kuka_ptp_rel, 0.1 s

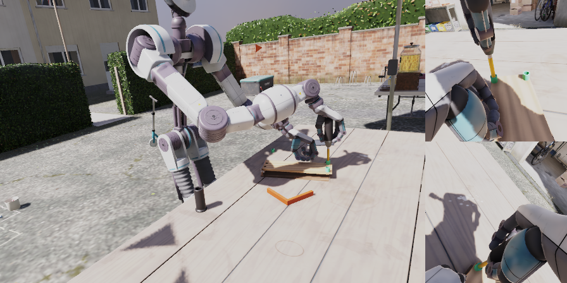R joints 56 8 -62 84 30 -76 31, 684 183 920, -7 -7 -99, 86 50 -10, 24, tips 23 36 153, 34 79 153, 8 82 153. L joints 14 32 -33 111 2 -65 82, 593 150 804, 21 -35 -91, -86 -50 0, 0, tips 24 -50 132, 28 -67 134, 9 -55 81. Torso joints 568. Base. Camera 1056 -1065 1352, -61 73 -31, 78 61 -11

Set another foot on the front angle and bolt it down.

R: PTP_REL {A1 -0.03, A2 0.06, A3 0.02, A4 0.06, A5 0.01, A6 0.01, A7 -0.02}
R: GRIP(9.4)
L: GRIP(0.2)
